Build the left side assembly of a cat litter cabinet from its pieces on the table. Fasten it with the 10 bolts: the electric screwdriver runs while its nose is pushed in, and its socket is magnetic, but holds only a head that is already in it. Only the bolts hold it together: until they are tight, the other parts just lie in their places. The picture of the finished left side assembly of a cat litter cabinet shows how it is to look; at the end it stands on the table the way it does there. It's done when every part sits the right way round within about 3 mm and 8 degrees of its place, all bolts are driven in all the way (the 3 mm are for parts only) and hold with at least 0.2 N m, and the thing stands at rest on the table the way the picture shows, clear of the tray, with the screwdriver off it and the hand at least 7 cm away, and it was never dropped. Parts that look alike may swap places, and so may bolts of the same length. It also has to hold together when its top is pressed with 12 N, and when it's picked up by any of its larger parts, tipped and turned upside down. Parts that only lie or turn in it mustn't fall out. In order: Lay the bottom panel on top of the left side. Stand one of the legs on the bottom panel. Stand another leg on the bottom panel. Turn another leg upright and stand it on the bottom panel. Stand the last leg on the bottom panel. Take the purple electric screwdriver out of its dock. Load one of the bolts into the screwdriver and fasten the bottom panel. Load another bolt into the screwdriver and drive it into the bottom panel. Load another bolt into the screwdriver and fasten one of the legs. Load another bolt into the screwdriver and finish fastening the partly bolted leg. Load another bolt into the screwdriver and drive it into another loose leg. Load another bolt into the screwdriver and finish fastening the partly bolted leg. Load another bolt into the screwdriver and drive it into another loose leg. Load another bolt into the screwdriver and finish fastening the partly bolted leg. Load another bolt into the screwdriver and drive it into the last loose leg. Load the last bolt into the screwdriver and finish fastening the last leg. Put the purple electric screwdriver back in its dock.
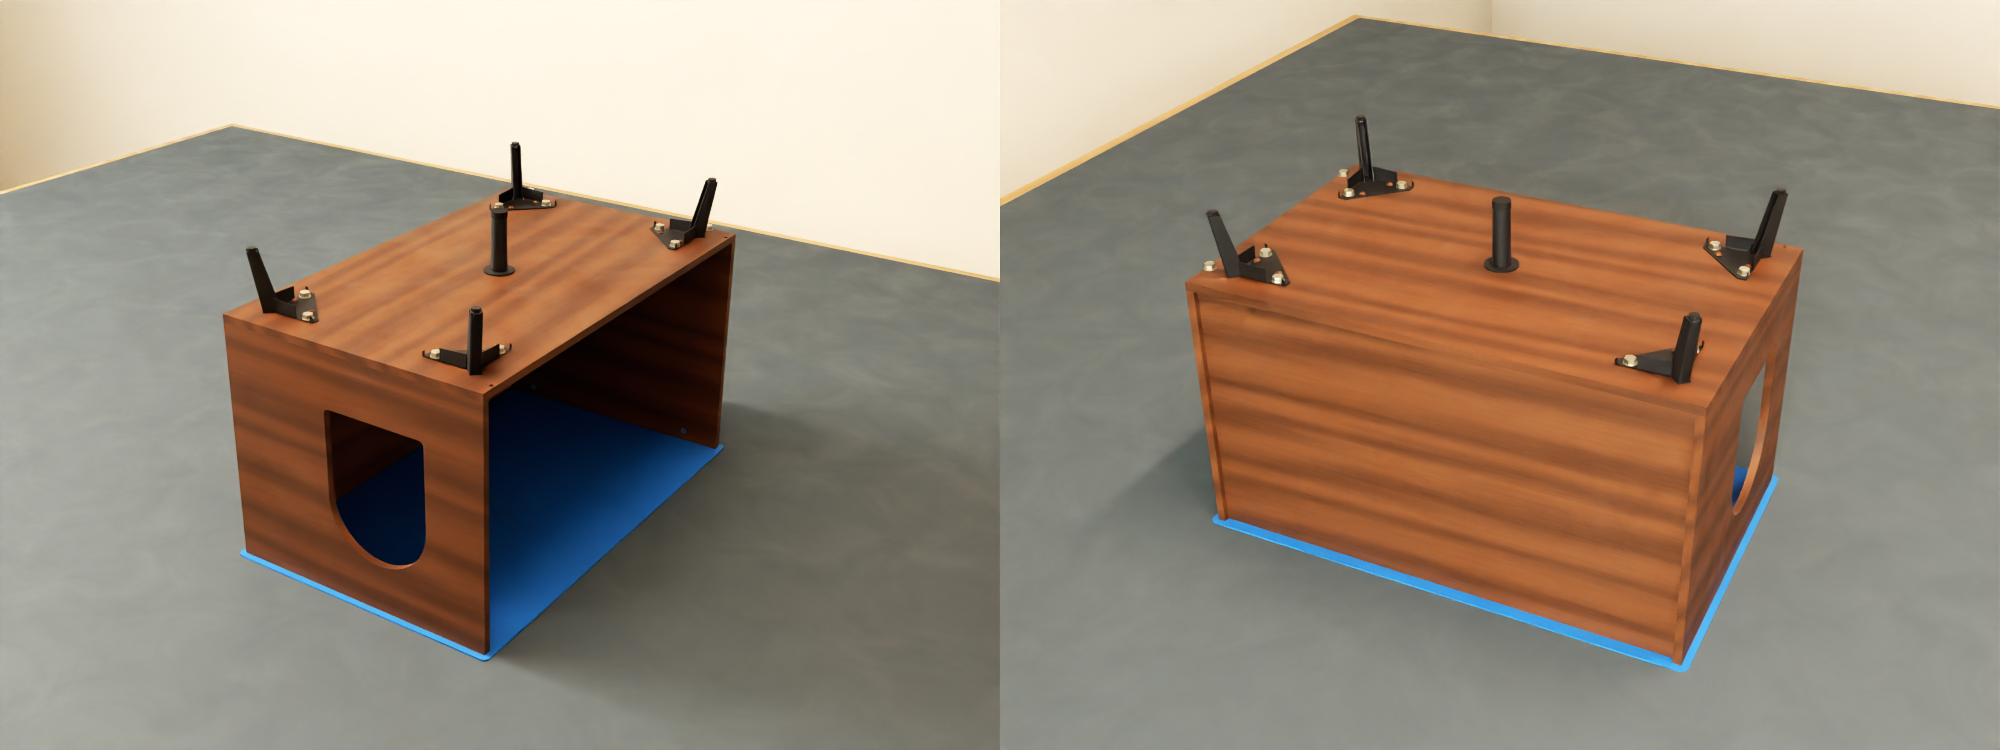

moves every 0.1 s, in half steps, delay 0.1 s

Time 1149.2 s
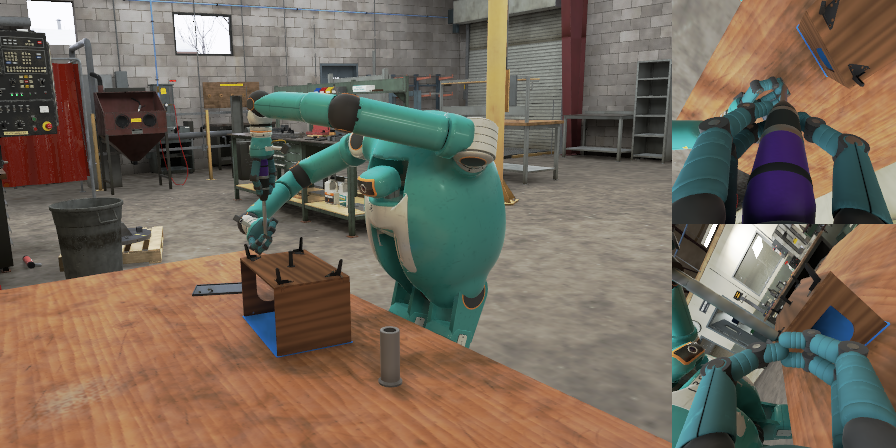C512 R447594667537500407443579477000t500496628i512503630m488504630e465564777 L445560668497600503469501405021t500519644i512481646m488483646e504508619

Rt500503499 L500494500
hold
hold
Rt500502499i500498499 L500496500
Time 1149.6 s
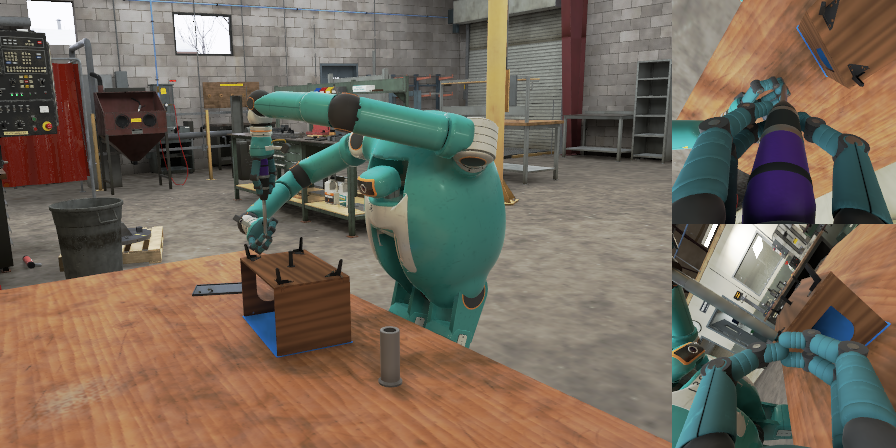C512 R447594667537499407443579477000t500496628i512504630m488503630e465564777 L445559668497600502469501405021t500519644i512481646m488483646e504508619

hold
hold
Rm500498499
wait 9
L500496500
L502490499
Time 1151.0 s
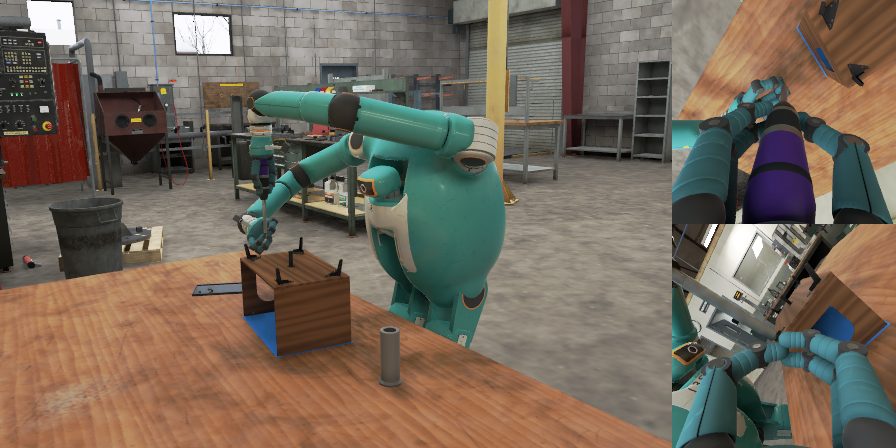C512 R447594667537500407443579477000t500496629i512503630m488504630e465564777 L445559668497600502469501405021t500519644i512481646m488483646e504508619

L498484501
L492484503
L491488504
hold
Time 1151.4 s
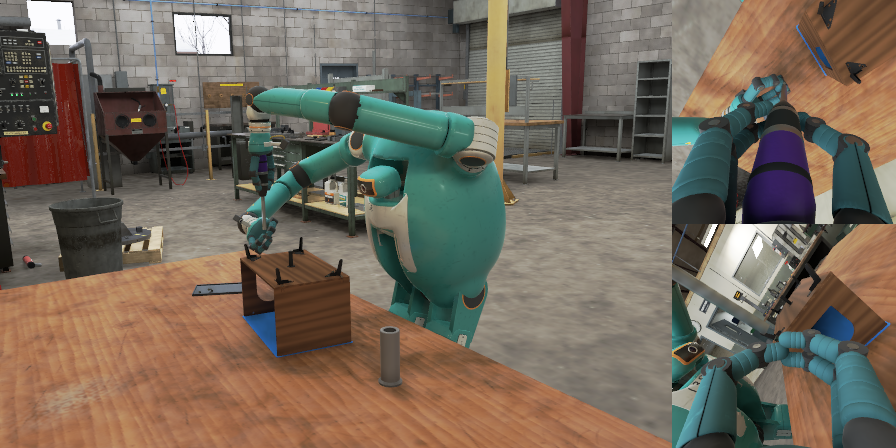C512 R447594667537500407443579477000t500496629i512503630m488504630e465564777 L444557668497600502469501405021t500519644i512481646m488483646e504507620

hold
hold
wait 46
L504502499
L509508499
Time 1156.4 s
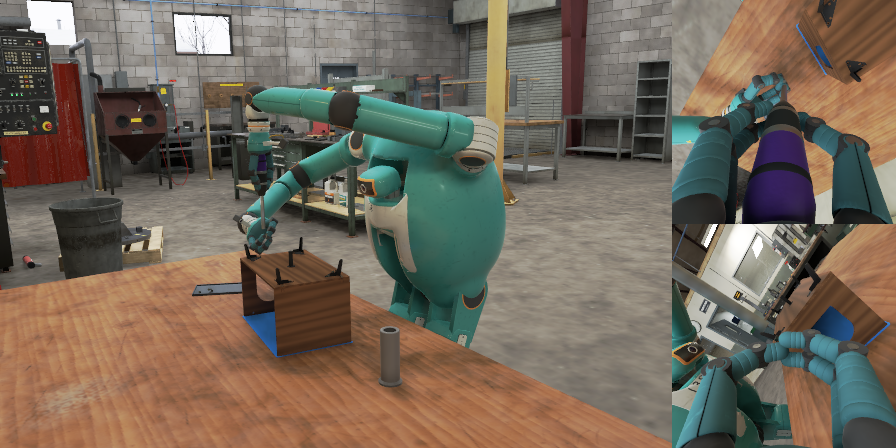C512 R447594667537500407443579477000t500496629i512503630m488504630e465564777 L443556668497600502469501405021t500519644i512481646m488483646e504507621

L509510496
L505508497
L502504499
L500502500
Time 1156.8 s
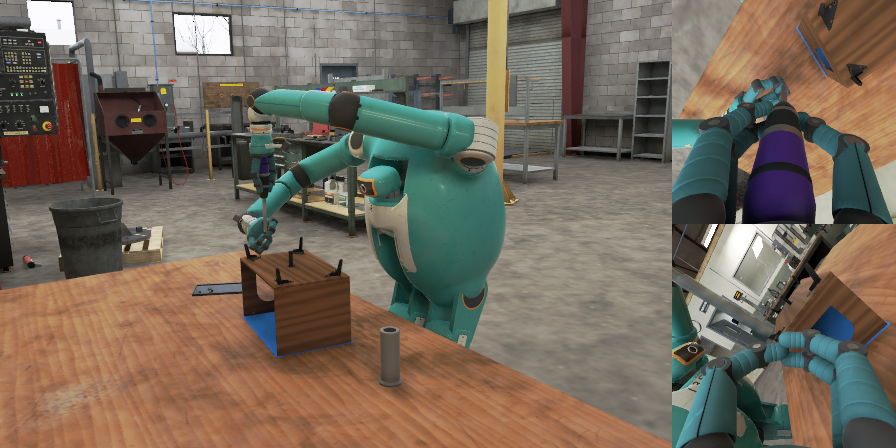C512 R447594667537500407443579477000t500496629i512503630m488504630e465564777 L445558667497600503469501405021t500519644i512481646m488483646e504507619

hold
hold
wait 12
L502500499
L502504499
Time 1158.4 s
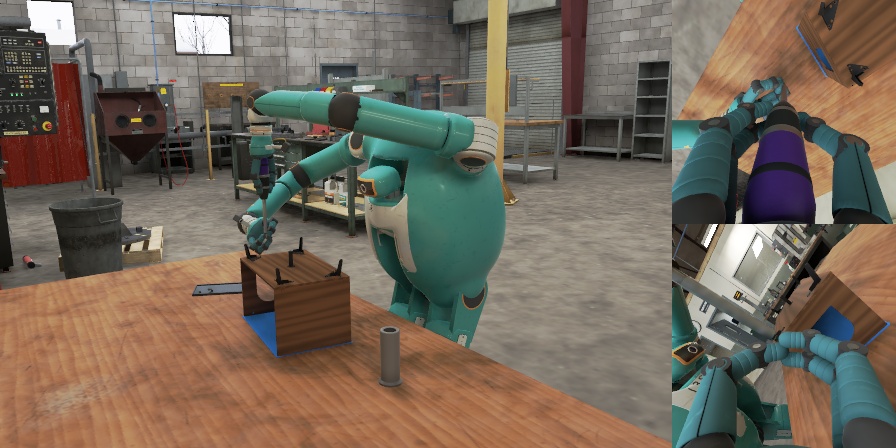C512 R447594667537500407443579477000t500496629i512503630m488504630e465564777 L445559668497600502469501405021t500519644i512481646m488483646e504507619

hold
L500502500500504500500
L501500502500522500500
L501498502500540500500
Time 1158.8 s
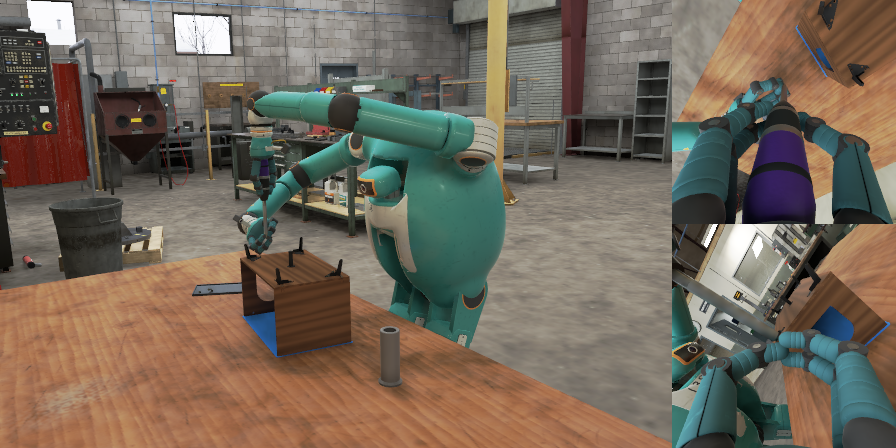C512 R447594667537500407443579477000t500496629i512504630m488504630e465564777 L445560667497600503466501406021t500519644i512481646m488483646e504508618

L501498502500552500500
L501498502500554500500
L501498502500554500500
L499498503500554500500
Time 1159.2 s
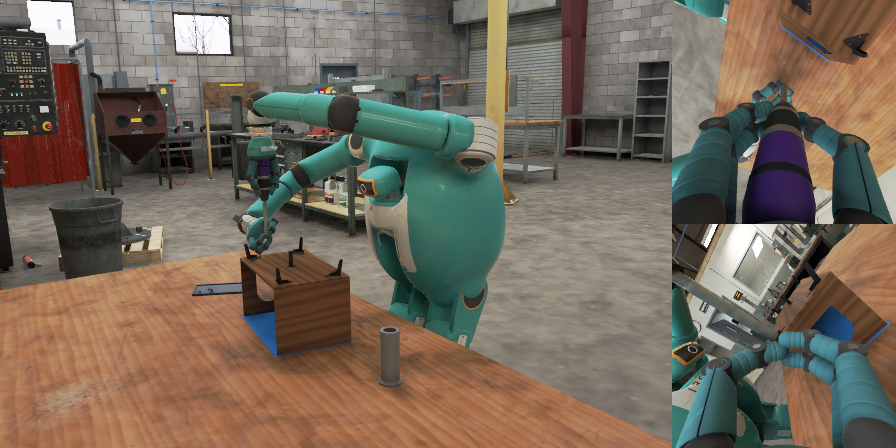C512 R447594667537500407443579477000t500496629i512503630m488504630e465564777 L445560668498600503434501425021t500519644i512481646m488483646e504509618

L500500500500554500500
L502500499500556500500
L502498499500556500500
L501498502500554500500
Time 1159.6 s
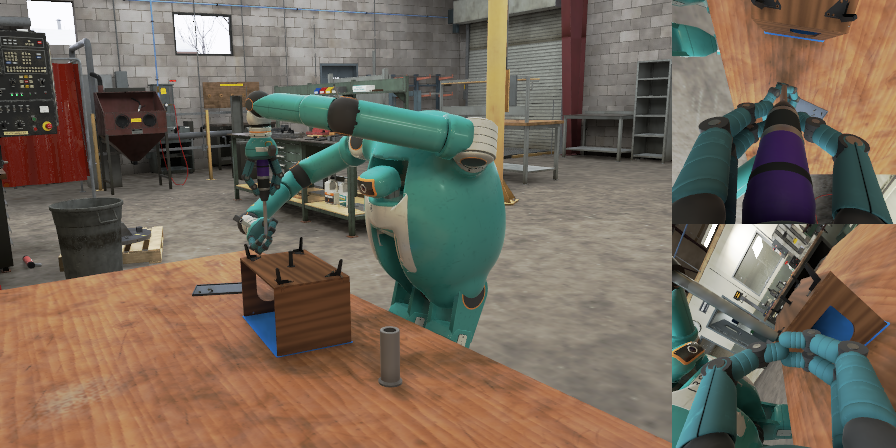C512 R447594667537500407443579477000t500496629i512504630m488504630e465564777 L445560668500600504409501458021t500519644i512481646m488483646e504510619

L501498502500554500500
L499498503500554500500
L499498503500554500500
L500500500500554500500
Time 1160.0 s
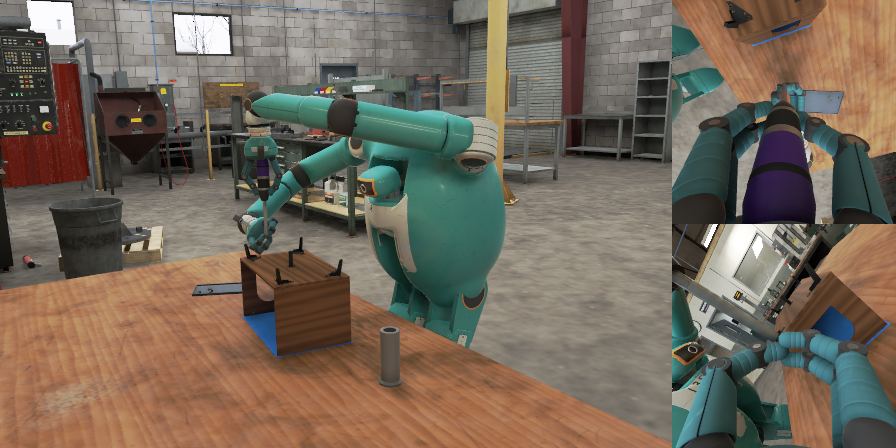C512 R447594667537500407443579477000t500496629i512503630m488504630e465564777 L445560668501600504400501497021t500519644i512481646m488483646e503511620

L502500499500554500500
L502498499500554500500
L501498502500556500500
L501500502500552500500
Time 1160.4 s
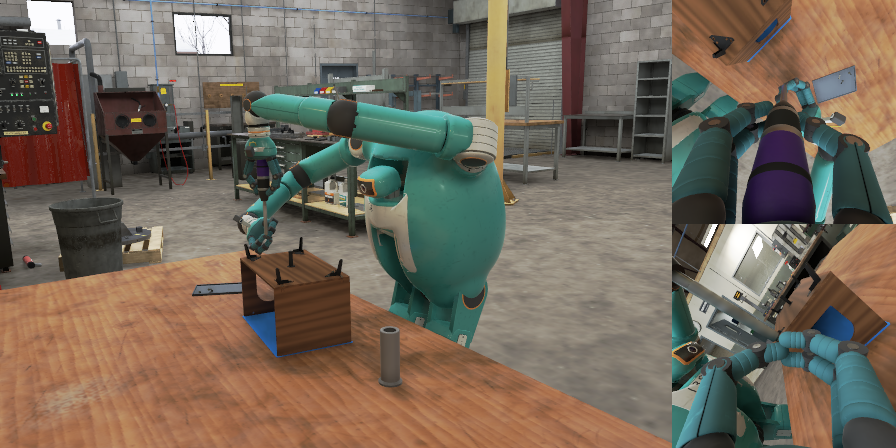C512 R447594667537500407443579477000t500496629i512504630m488504630e465564777 L445560668503600503407501537021t500519644i512481646m488483646e503511621

L501500502500534500500
hold
L500498500
L500496500
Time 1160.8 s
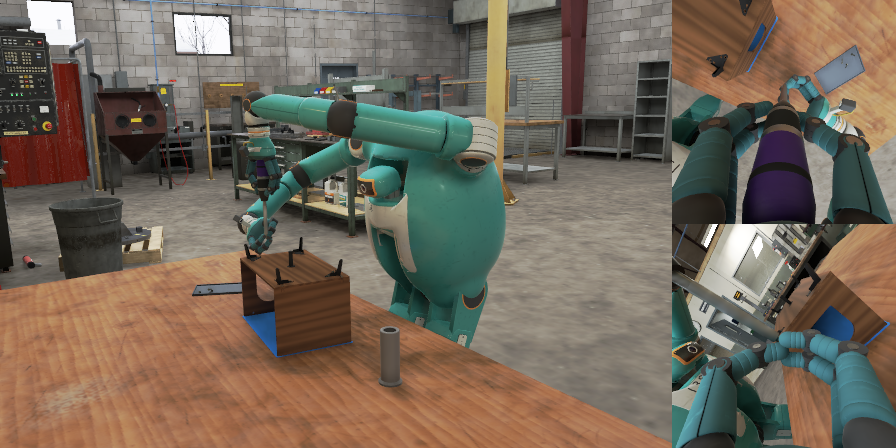C512 R447594667537500407443579477000t500496629i512504630m488504630e465564777 L446560668503600502416501555021t500519644i512481646m488483646e503512622

L500494500
L500494500
hold
L502496499
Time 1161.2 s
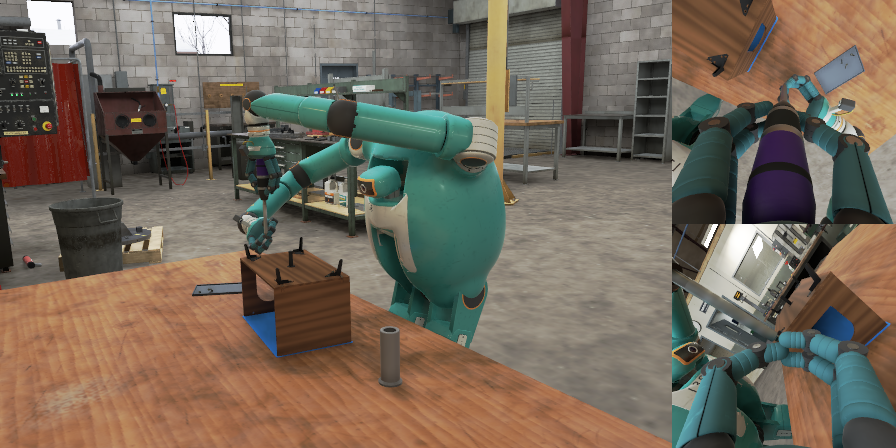C512 R447594667537500407443579477000t500496629i512504630m488504630e465564777 L445559668503600502416501555021t500519644i512481646m488483646e503511622

hold
hold
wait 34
L500500500500502500500
hold
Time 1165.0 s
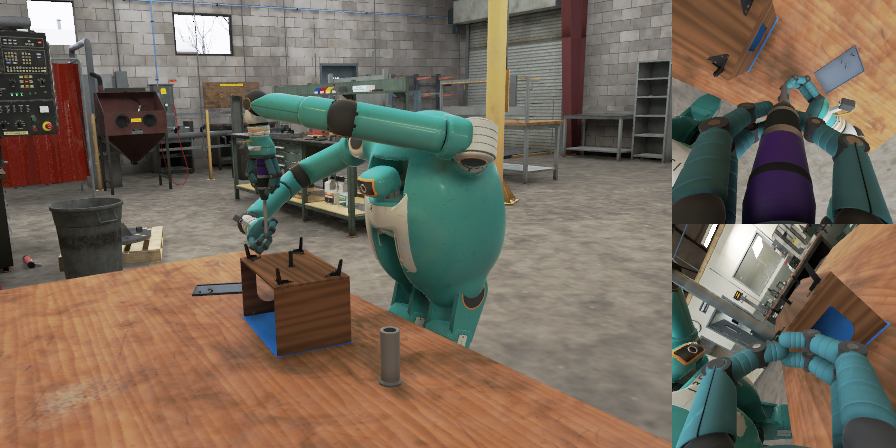C512 R447594667537500407443579477000t500496629i512504630m488504630e465564777 L446559668503600502416501555021t500519644i512481646m488483646e503511622

L498502501
hold
L500502500500490500500
L500500500500468500500
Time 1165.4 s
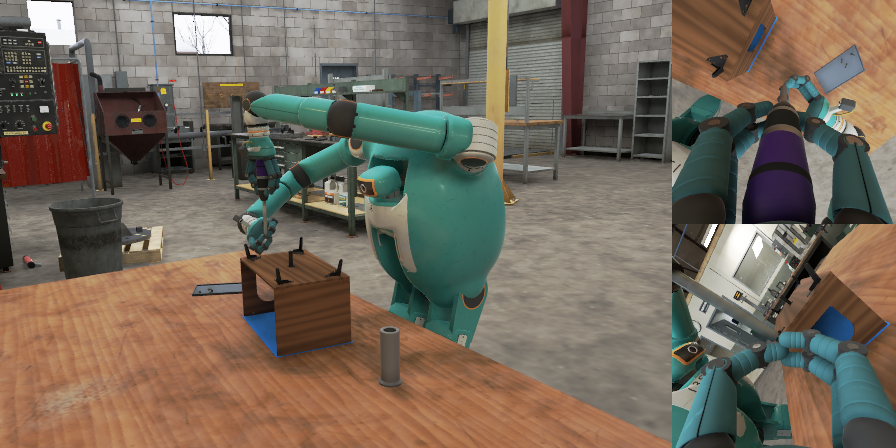C512 R447594667537500407443579477000t500496629i512504630m488504630e465564777 L445560668503600502416501554021t500519644i512481646m488483646e503511622

L500498500500452500500
L500498500500446500500
L500498500502446499500
L499498498502446499500
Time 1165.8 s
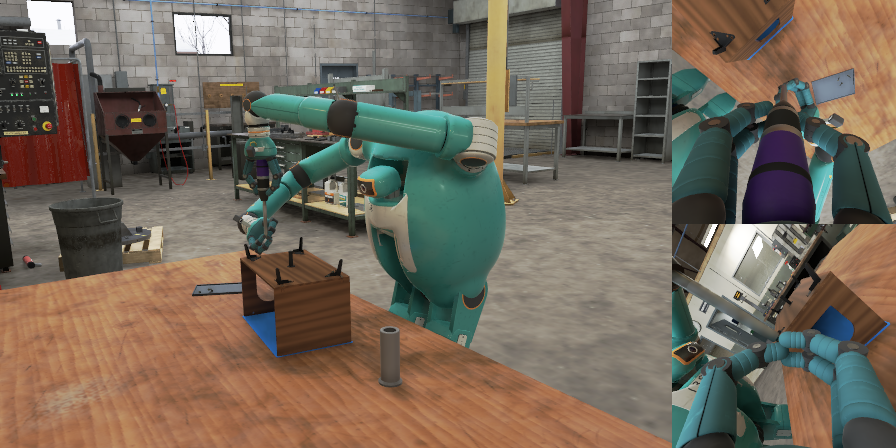C512 R447594667537500407443579477000t500496629i512504630m488504630e465564777 L445560668502600503403501523021t500519644i512481646m488483646e503511622

L502500499500446500500
L503500501500444500500
L501498502500446500500
L498498501500446500500
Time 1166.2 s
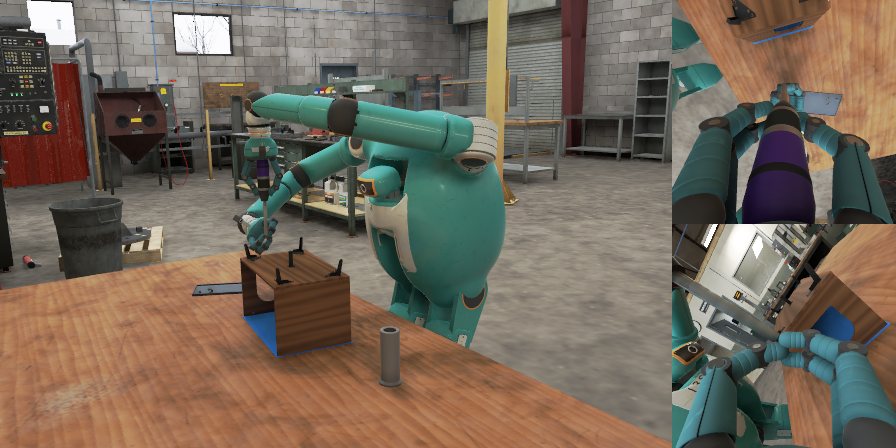C512 R447594667537500407443579477000t500496629i512504630m488504630e465564777 L445560668501600504402501482021t500519644i512481646m488483646e503510620

L497498499502446499500
L499500498502446499500
L501500497502444499500
L502500499500444500500
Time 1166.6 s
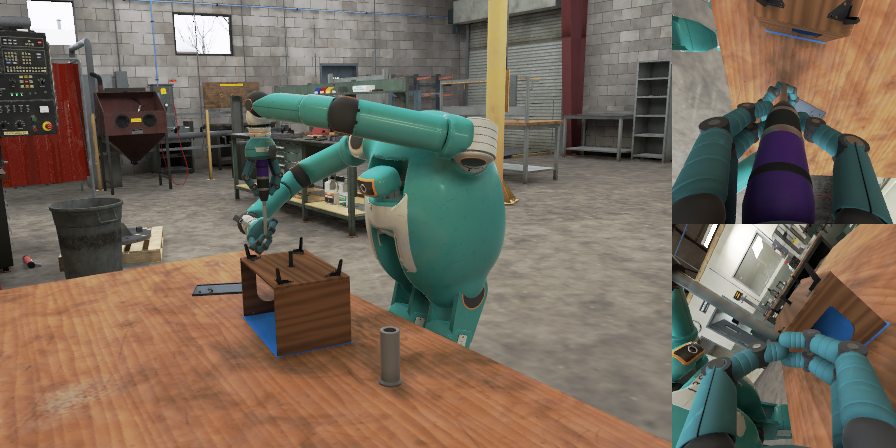C512 R447594667537500407443579477000t500496629i512504630m488504630e465564777 L445560668499600504417502445021t500519644i512481646m488483646e504510619

L502500499500446500500
L501498502500446500500
L501498502500446500500
Rt500504498i500497498m500496498 L500498500500446500500
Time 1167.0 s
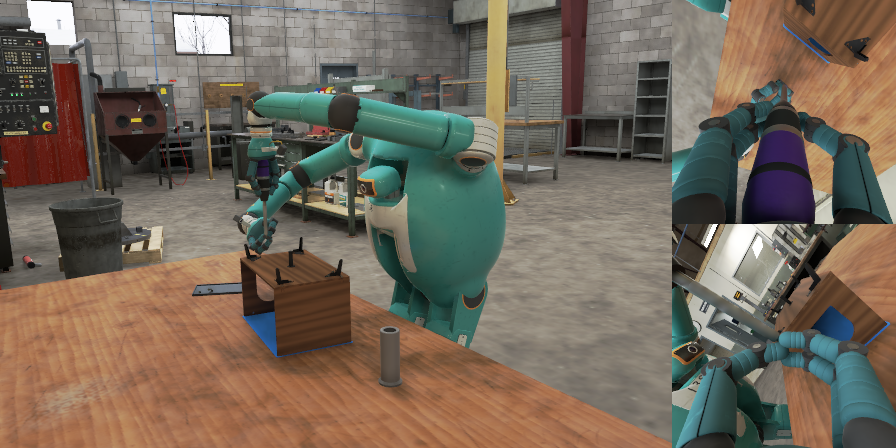C512 R447594667537500407443579477000t500496629i512504630m488504630e465564777 L445560668498600503446501416021t500519644i512481646m488483646e504508618

L500500500503456501500
L500500500503478501500
hold
L501498502
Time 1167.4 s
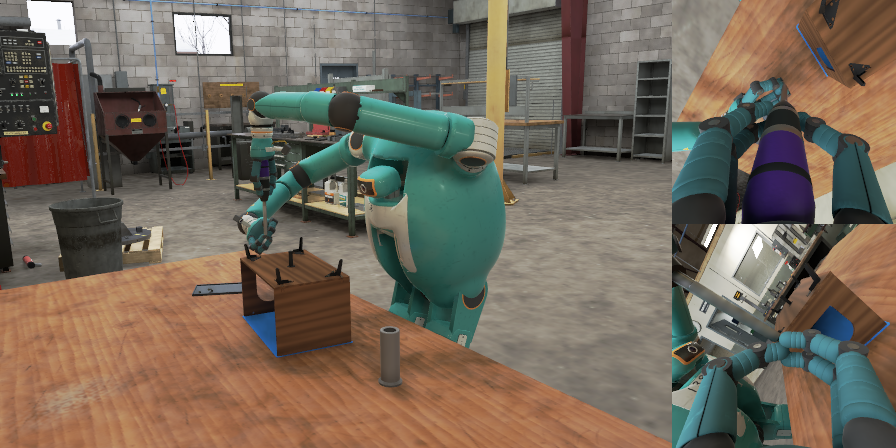C512 R447594667537500407443579477000t500496629i512504630m488503630e465564777 L445560668496600503468501405021t500519644i512481646m488483646e504507618

L501496502500500500500
L500494500
hold
Rt500501499i500499499m500498499
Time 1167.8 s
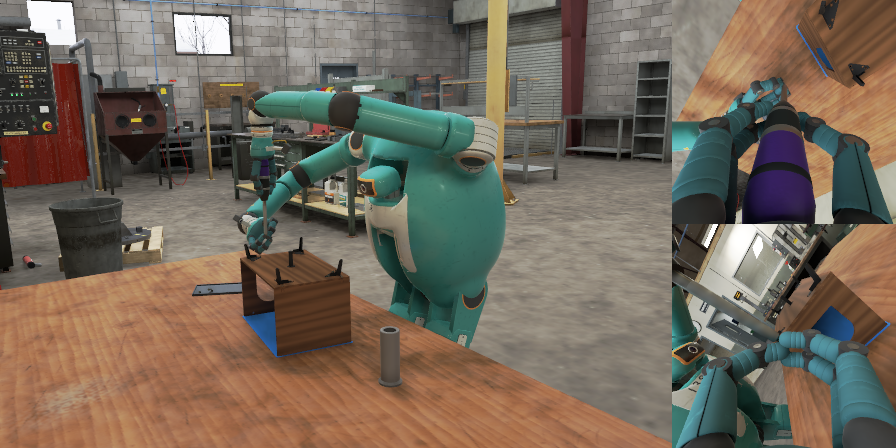C512 R447594667537499407443579477000t500496629i512504630m488503630e465564777 L445560668497600502468501405021t500519644i512481646m488483646e504507618

L502498499
hold
Rt500502499i500498499
hold
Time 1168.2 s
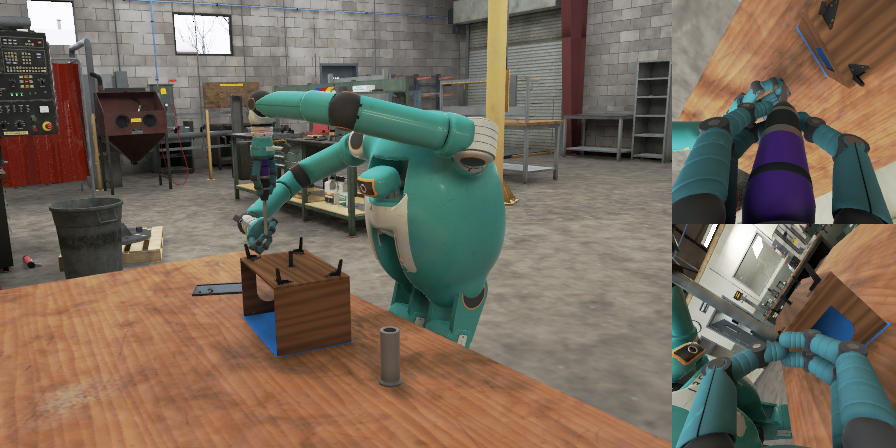C512 R447594667537500407443579477000t500496629i512504630m488503630e465564777 L445560668496600503468501405021t500519644i512481646m488483646e504507618

hold
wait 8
L500494500
L498486501
L495482503
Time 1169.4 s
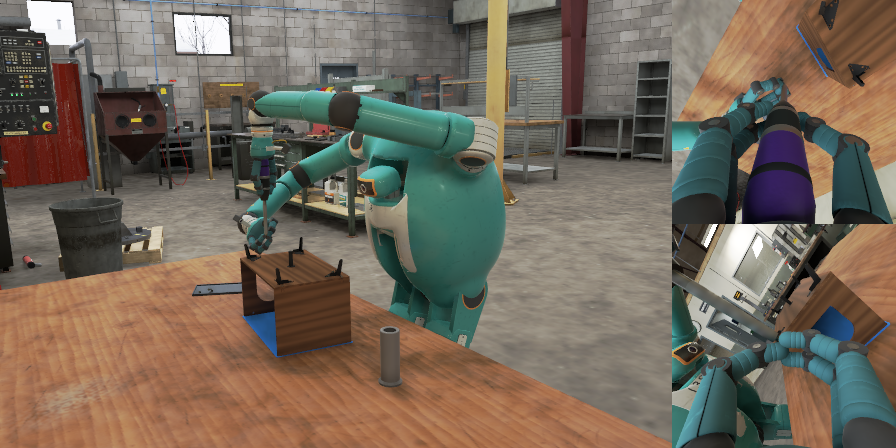C512 R447594667537500407443579477000t500496629i512504630m488503630e465564777 L445559668497600503468501405021t500519644i512481646m488483646e504507618

L491482504500498500500
L489486502
hold
hold
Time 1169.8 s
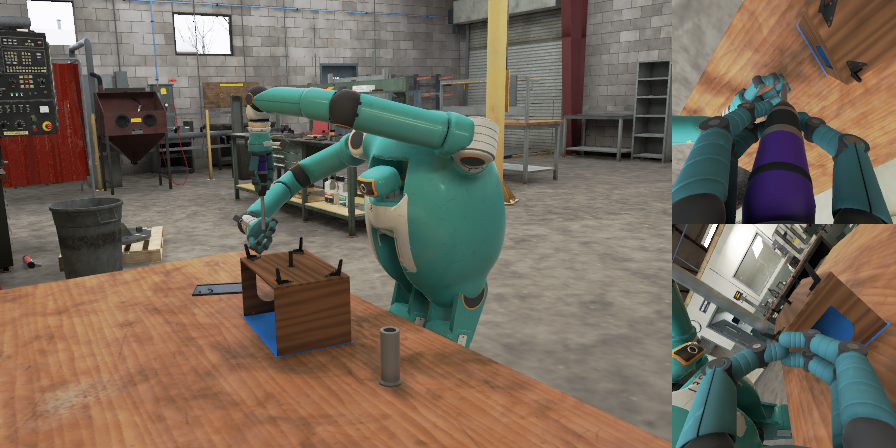C512 R447594667537500407443579477000t500496629i512504630m488503630e465564777 L443556668497600503469502405021t500519644i512481646m488483646e504506621

hold
hold
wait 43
L504502499
L509508499
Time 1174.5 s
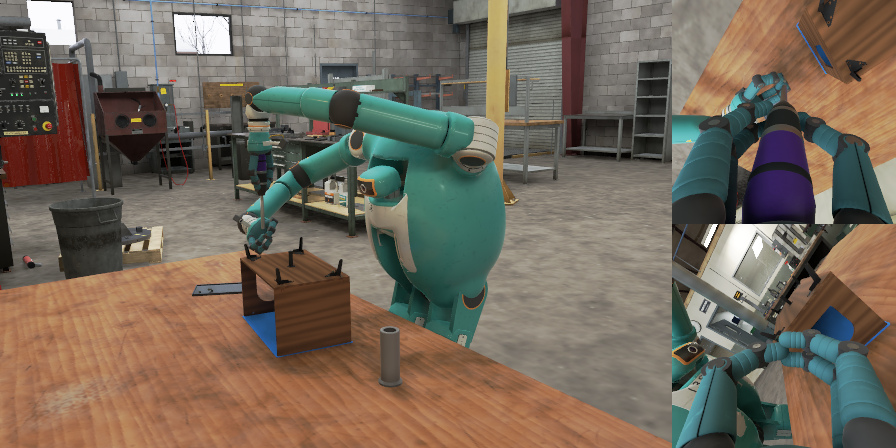C512 R447594667537500407443579477000t500496629i512504630m488503630e465564777 L443556668497600503469501405021t500519644i512481646m488483646e504506621

L509510496
L508508497
L504506499
L502504499
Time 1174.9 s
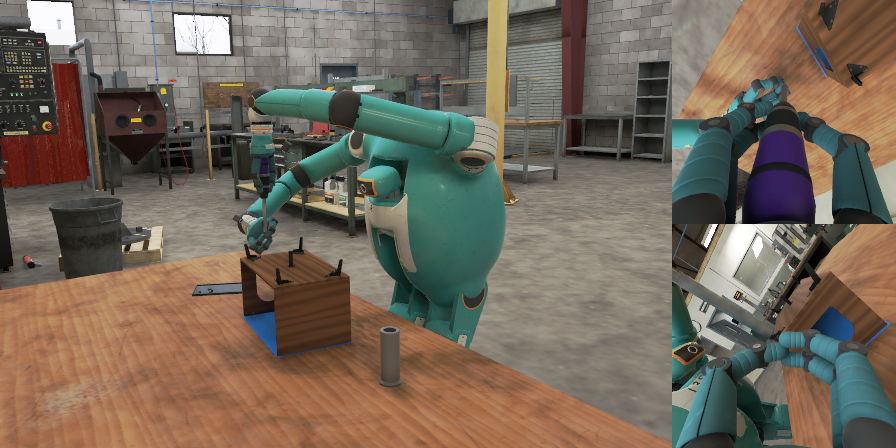C512 R447594667537500407443579477000t500496629i512504630m488503630e465564777 L445558668496600502469501405021t500519644i512481646m488483646e504506619

L500502500
hold
hold
hold
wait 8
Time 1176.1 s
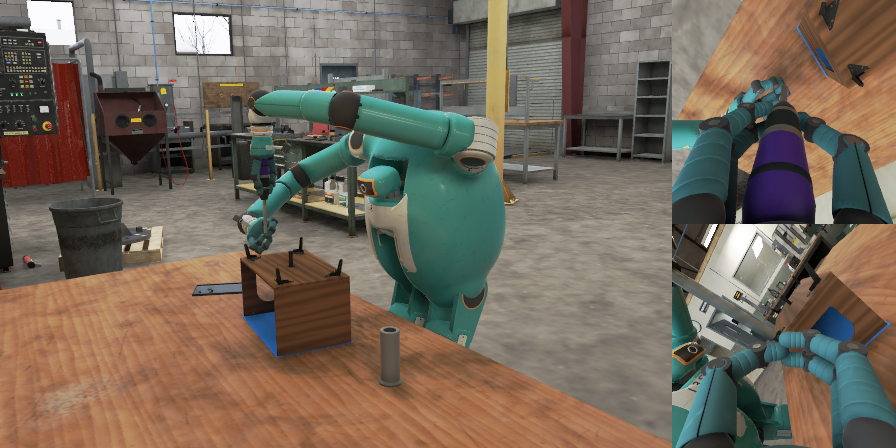C512 R447594667537500407443579477000t500496629i512504630m488503630e465564777 L445559668497600503469501405021t500519644i512481646m488483646e504507618

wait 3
L502500499
L501502497
L501502497
L499502498499508498500
L500500500499528498500
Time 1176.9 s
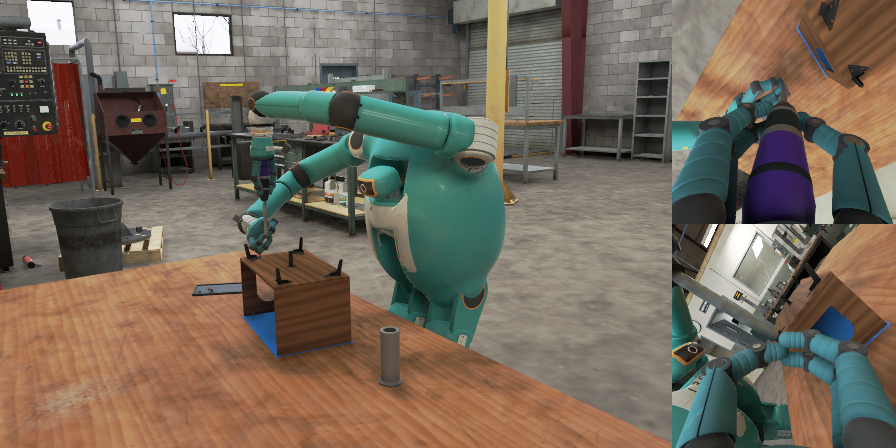C512 R447594667537500407443579477000t500496629i512504630m488503630e465564777 L445560667497600503468501405021t500519644i512481646m488483646e504507618

L500498500500546500500
L500498500500552500500
L501498502500554500500
L499500503500554500500
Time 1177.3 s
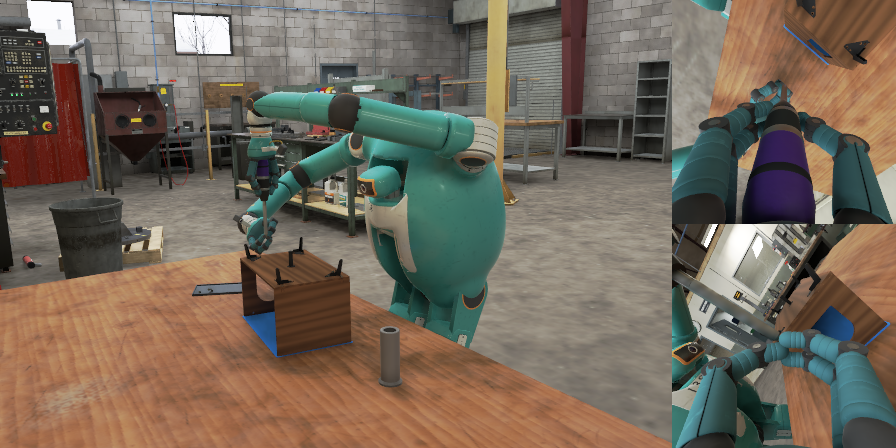C512 R447594667537500407443579477000t500496629i512504630m488503630e465564777 L445560667498600503439502420021t500519644i512481646m488483646e504508618

L498500501500554500500
L500498500500554500500
Rt500504498i500497498m500496498 L502498499500556500500
Rt500502499i500498499m500498499 L503498501500556500500
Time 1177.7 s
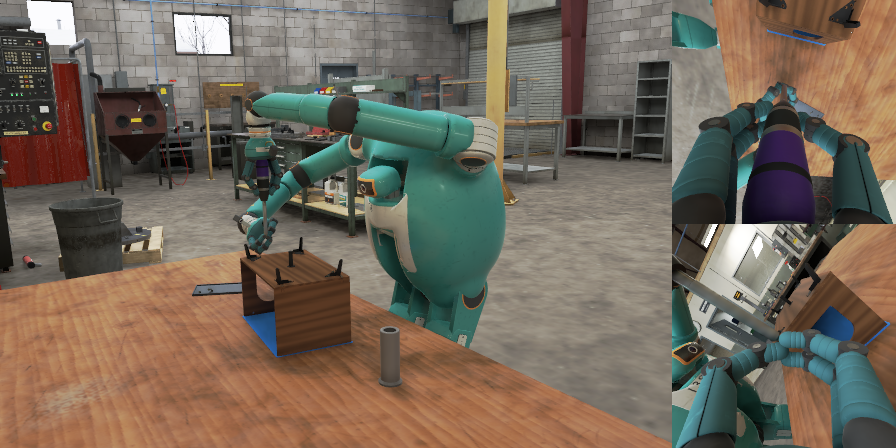C512 R447594667537500407443579477000t500496629i512504630m488503630e465564777 L445560667500600504413502451021t500519644i512481646m488483646e504509619

L504498502500554500500
Rt500501499i500499499 L502498503500554500500
L499500503500554500500
L498500501500554500500
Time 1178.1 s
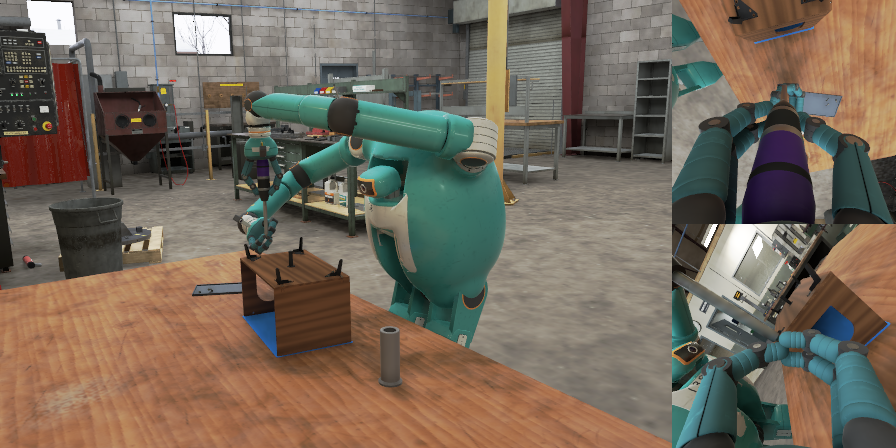C512 R447594667537500407443579477000t500496629i512504630m488504631e465564777 L445560668501600504401502490021t500519644i512481646m488483646e503510620

Rt500502499i500498499 L500498500500554500500
L502498499500554500500
L502498499500556500500
L501498502500556500500
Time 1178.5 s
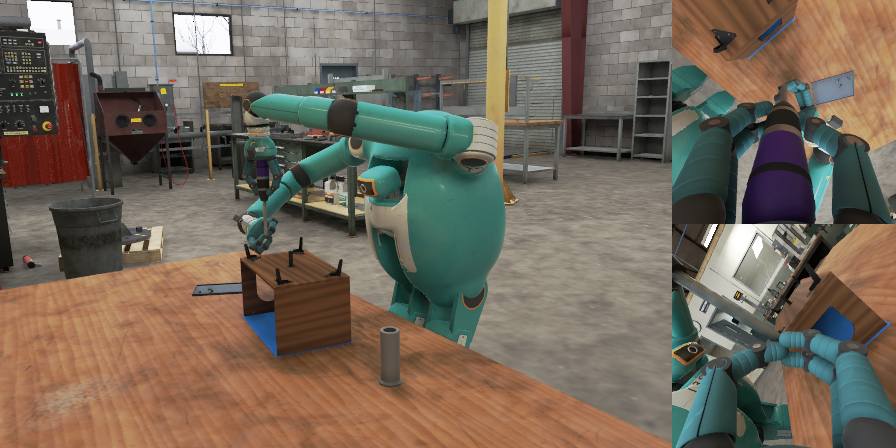C512 R447594667537500407443579477000t500496629i512504630m488504631e465564777 L445560668503600503405501530021t500519644i512481646m488483646e503511621

L501500502500548500500
L500500500500526500500
L500500500500508500500
L500496500
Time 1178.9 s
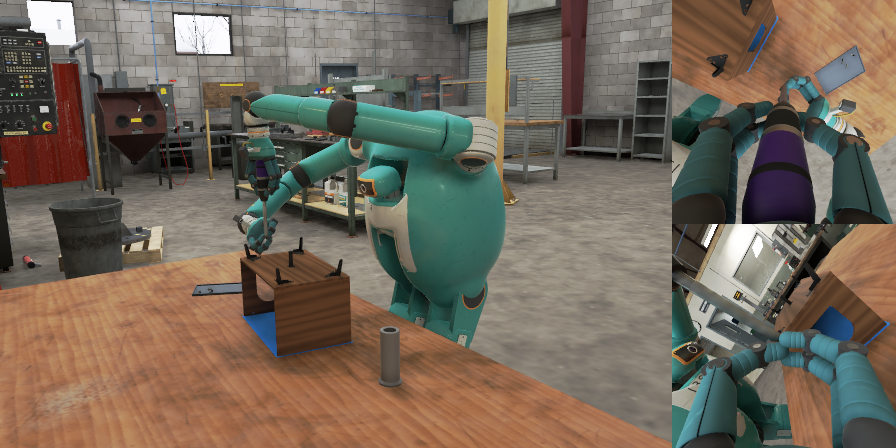C512 R447594667537500407443579477000t500496629i512504630m488504631e465564777 L445560668503600503416501555021t500519644i512481646m488483646e503511622

hold
L501494502
hold
hold
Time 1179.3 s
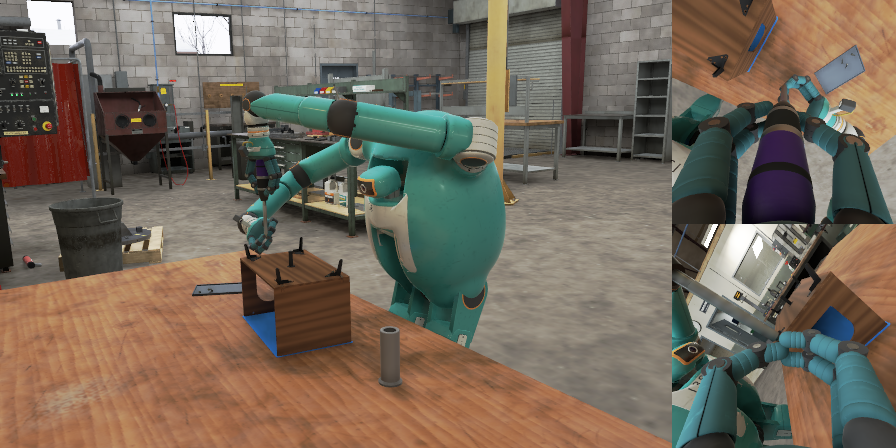C512 R447594667537500407443579477000t500496629i512504630m488504631e465564777 L445560668503600503416501555021t500519644i512481646m488483646e503511622

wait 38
L499500498
L499502498
L499502498500496500500
L500500500500476500500
